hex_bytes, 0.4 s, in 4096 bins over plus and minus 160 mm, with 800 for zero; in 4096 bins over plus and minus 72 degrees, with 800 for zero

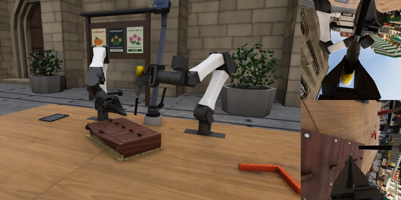R -118 253 967, 70 61 -36, 58 -79 -22, 2. L -55 112 968, -95 -9 31, -30 -10 -95, 29. Camera 368, 0 19 98, 100 -1 0

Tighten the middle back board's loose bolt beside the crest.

5906E86F682D69690FFFF82DAA89CF8128197E9ACF
